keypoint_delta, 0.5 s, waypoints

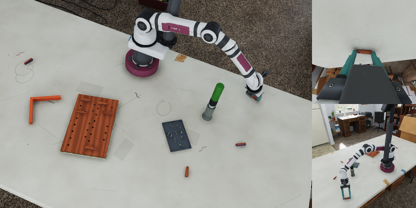R 623 1240 955, 37 87 33, -67 0 75, 46. Camera 1255, 9 82 57, 99 -11 0

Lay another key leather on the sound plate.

R498451496493502506507501491
